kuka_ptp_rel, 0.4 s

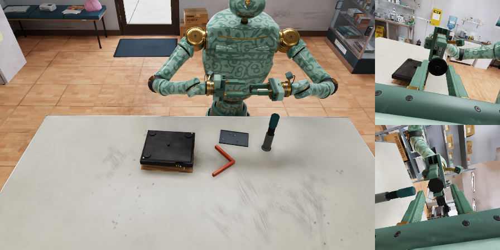R joints 57 42 -40 113 141 -53 -129, 469 -37 321, -1 100 0, 0 0 100, 49. L joints 60 41 -46 114 -68 47 -63, 469 16 316, 2 -100 -2, -100 -2 0, 35. Torso joints 248. Base. Camera 1440 -239 991, -73 -2 -68, -3 100 0

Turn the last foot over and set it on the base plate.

R: PTP_REL {A1 0.18, A2 -0.10, A3 -0.28, A4 0.02, A5 -0.20, A6 0.28, A7 0.01}
L: PTP_REL {A1 -0.05, A2 -0.34, A3 0.21, A4 -0.48, A5 0.44, A6 0.44, A7 -0.67}
L: GRIP(28.7)
